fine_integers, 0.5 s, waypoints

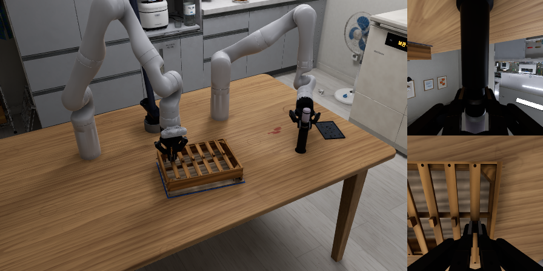R 386 -79 110, -5 1 -100, -20 -98 0, 7. L 491 487 133, 75 -63 -17, 64 76 0, 31. Camera 1466 -515 955, -74 39 -55, 48 88 -1
38589,-7864,10980,-31208,3233,815,675,49106,48664,13345,6093,16630,-5089,3069

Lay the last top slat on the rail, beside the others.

38613,-7964,10347,-31205,3228,813,0,49107,48702,13336,6095,16633,-5069,0
